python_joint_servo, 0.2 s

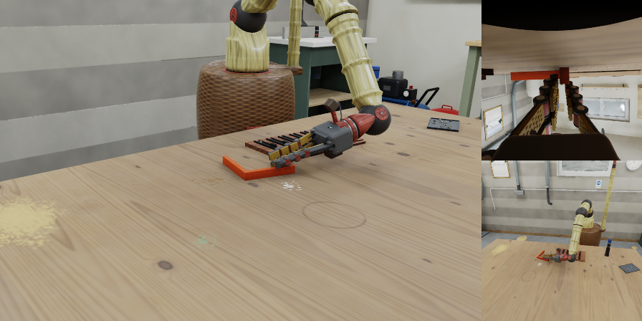R joints -18 55 33 58 -78 79 -35, 744 -54 34, 23 -93 -28, 97 24 -1, 11. Torso joints 165. Base. Camera 1772 -334 389, -93 17 -32, 17 98 2
arm.servo_j([-0.306, 0.957, 0.572, 1.008, -1.369, 1.382, -0.612])
arm.gripper.move(0.011)
torso.move(0.165)
base.move(0.000, 0.000, 0.000)

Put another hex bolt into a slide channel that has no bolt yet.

arm.gripper.move(0.007)
